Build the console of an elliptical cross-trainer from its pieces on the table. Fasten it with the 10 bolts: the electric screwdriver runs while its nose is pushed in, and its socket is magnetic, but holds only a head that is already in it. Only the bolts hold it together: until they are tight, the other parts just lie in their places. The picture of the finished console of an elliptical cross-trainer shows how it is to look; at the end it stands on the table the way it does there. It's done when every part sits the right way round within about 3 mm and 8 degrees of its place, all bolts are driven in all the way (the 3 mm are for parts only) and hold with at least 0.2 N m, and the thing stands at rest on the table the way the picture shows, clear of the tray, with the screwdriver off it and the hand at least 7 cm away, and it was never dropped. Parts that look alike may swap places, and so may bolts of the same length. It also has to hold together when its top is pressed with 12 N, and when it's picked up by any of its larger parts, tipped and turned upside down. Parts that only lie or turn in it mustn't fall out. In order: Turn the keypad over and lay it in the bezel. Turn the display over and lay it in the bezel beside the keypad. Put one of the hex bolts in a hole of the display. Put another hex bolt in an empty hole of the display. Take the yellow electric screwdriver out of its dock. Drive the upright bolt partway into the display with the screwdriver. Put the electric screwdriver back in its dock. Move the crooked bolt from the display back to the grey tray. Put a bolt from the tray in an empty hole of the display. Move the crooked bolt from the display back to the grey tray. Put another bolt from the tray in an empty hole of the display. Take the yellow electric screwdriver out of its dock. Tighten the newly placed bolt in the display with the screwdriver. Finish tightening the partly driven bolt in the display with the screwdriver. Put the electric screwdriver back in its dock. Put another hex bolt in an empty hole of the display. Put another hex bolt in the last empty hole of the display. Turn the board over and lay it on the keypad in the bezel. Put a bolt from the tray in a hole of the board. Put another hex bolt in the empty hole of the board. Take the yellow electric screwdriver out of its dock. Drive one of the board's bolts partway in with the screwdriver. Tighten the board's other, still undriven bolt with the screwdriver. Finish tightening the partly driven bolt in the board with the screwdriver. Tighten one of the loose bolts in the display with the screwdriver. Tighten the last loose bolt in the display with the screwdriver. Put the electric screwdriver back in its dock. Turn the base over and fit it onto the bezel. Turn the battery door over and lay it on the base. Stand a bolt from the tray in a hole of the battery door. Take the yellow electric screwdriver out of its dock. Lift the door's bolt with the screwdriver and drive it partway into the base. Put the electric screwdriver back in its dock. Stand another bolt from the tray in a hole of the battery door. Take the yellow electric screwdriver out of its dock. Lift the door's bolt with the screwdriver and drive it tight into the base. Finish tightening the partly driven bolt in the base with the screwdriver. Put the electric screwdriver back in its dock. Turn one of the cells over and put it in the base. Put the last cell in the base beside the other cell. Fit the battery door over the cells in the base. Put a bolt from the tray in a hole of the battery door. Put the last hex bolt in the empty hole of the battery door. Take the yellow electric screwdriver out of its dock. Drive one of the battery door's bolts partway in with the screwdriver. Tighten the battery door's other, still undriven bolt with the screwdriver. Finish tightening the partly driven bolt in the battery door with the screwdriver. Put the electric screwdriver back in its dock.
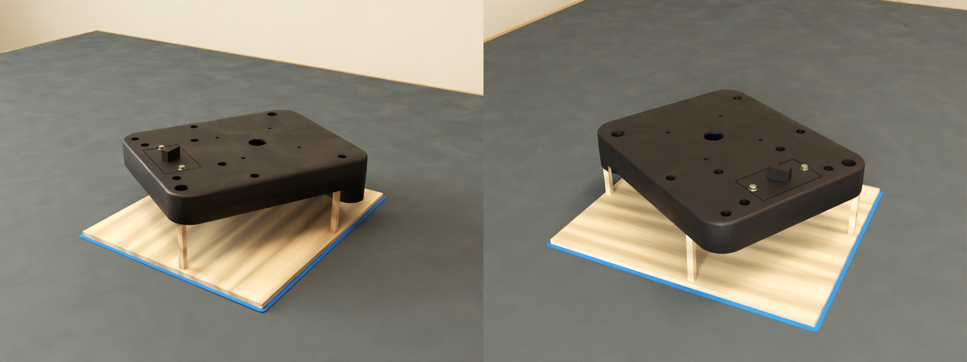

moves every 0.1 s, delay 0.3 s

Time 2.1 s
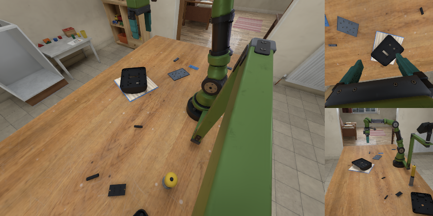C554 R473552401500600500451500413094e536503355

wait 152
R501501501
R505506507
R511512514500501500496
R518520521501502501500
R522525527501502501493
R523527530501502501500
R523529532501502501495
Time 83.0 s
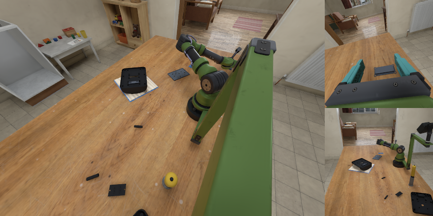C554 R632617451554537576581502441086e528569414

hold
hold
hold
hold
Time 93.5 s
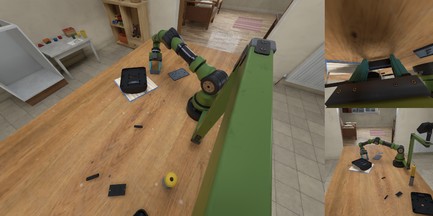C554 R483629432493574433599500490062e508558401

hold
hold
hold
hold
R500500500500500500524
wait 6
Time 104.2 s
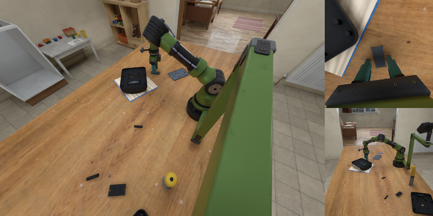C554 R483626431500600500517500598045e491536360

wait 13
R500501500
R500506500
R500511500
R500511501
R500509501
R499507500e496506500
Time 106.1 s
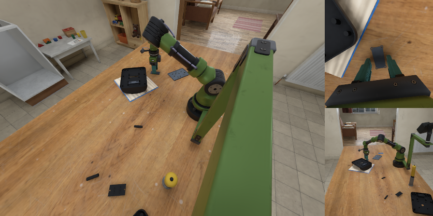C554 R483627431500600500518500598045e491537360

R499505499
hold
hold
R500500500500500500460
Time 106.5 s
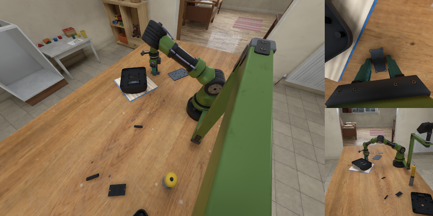C554 R483631431500600500518500598045e490539361

R500500500500500500460
R500500500500500500460
hold
R500500500500500500465
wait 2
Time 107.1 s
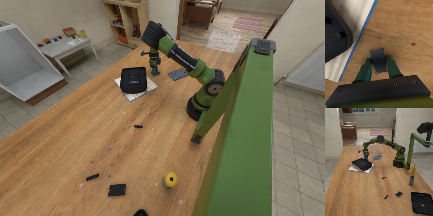C554 R483631431500600500518500598035e489540361

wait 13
R500499500
R500491500
R498481499500499500500
R492469496500498500500
R486462491500497499500
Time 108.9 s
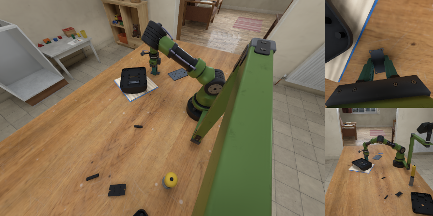C554 R483631431500600500518500598031e489540361

R481460486500496499500
R479462483499494498500
R477465482499493498500
R474469480500493498500
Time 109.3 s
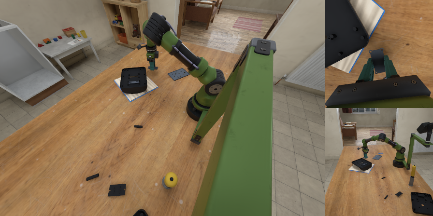C554 R479617428501600501514499599031e492534357

R470477477500492499500
R467486474500491498500
R465499472500491498500
R465511472500491498500e489513487
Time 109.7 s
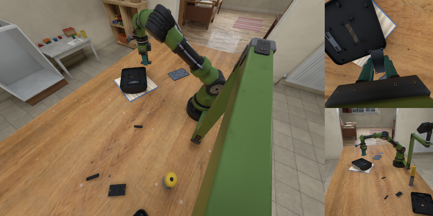C554 R468602419503600501504499600031e496528350

R472520477499492499500
R481525484500495499500
R489524491500497500500
R493519495
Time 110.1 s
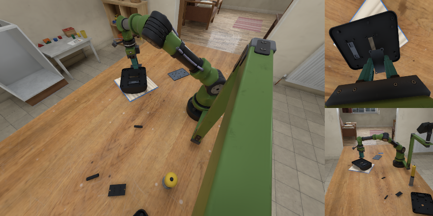C554 R453603407507600501490500599031e493530344

R497513498
R498509499500500500500
R499506500
R499504501
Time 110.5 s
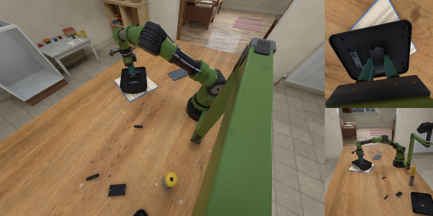C554 R448612404507600501486500599031e489535342

hold
R500500500
hold
hold
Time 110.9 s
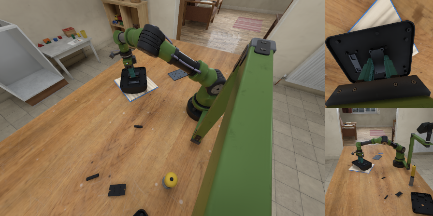C554 R448615404507600501486500599031e488537343

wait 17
R500501500501500500500
R500501501502500500500
R500502501
hold
R500502500
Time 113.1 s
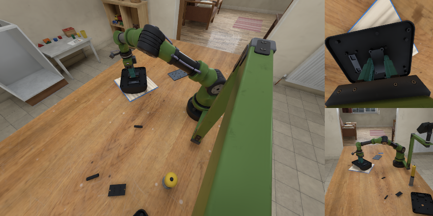C554 R448615404507600502486499599031e488537342

R500502500
R500502500
hold
R499501500
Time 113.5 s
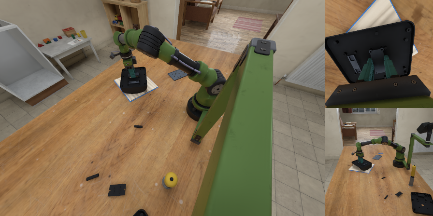C554 R448616404507600503486498599031e488537342

hold
R499500500500500502500
R500500500500500504500
R500500500500500504500
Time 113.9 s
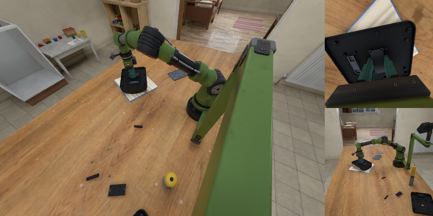C554 R448616404507600503486498599031e488538342

R500501500500500504500
R500502500500500503500
R500502500
R501502500
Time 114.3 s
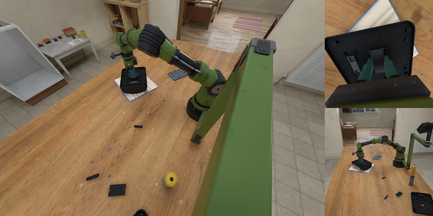C554 R448617404502600503486498599031e489536341

R501503500499500500500
hold
R501501500500500500500
hold
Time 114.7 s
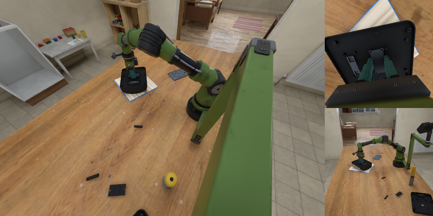C554 R448617404500600503486497599031e489536341

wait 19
R501501500500500500514
R501501500500500500509
hold
hold
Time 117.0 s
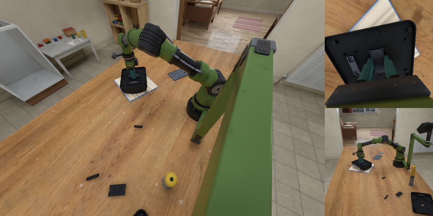C554 R448618404500600502486498599031e489536341

hold
hold
hold
hold
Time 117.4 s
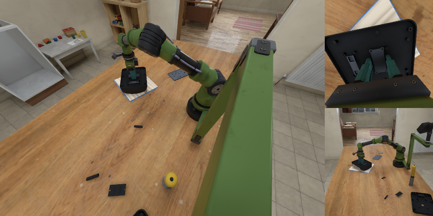C554 R448618404500600502486498599041e489536341

hold
R499500501
hold
hold
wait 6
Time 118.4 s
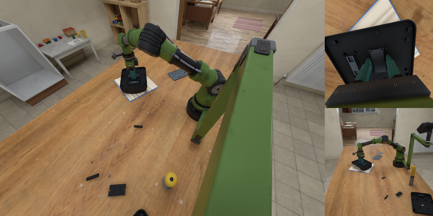C554 R448618404500600502486498599040e489536341

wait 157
R500497500
R500492500
R502488501500502500500
R505488503500504500503
R511491505500507500500
R517495506499510500496
R524496507499513500500
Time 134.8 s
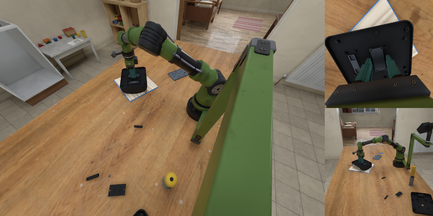C554 R448615404500600502487498599040e490534341

R529496508500516500491
R530497509500518500500
R529498511499518500493
R529500512499518500500
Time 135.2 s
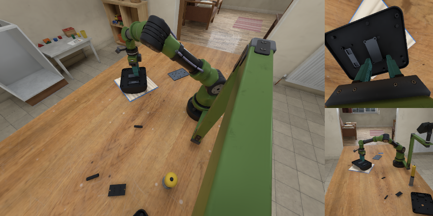C554 R456612407500600501502499600043e492531341

R529501512500517499497e501499504
R529501512500517499500
R529500512499518500500
R529500511499518500500
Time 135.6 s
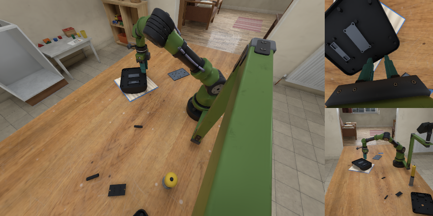C554 R470611412500600501532499595029e495528342

R529501511499517499496
R529502512500517499500
R529503513500517500500
R530504512499517500500
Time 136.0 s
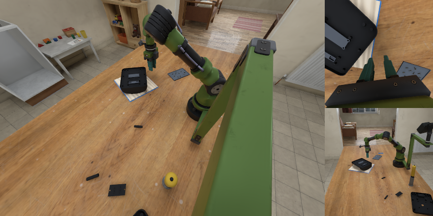C554 R482611417500600500553500585030e496527345

R529505511499518500496
R528505511500518499500e498505512
R528505512500517499500
R528506512500517500500
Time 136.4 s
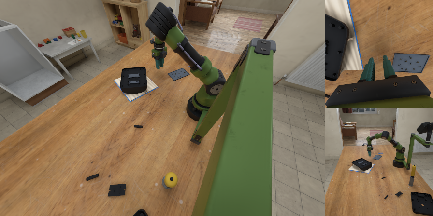C554 R495612422500600498574501568026e497527350

R528506512500518500500
R528506511499517499500
R529506510499517499500
R529506511500518499500
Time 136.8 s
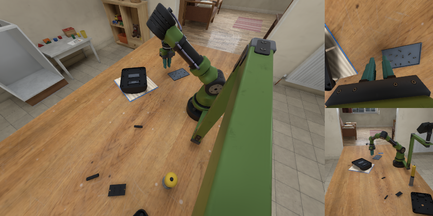C554 R507615427500600498589501545022e496528357

R530507512500518500500
R530509512499517500500
R529511511499516499500
R524511510500514499500
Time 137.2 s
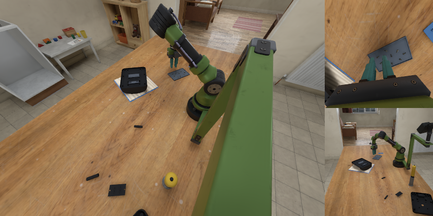C554 R520618432500600497598500519022e498530365

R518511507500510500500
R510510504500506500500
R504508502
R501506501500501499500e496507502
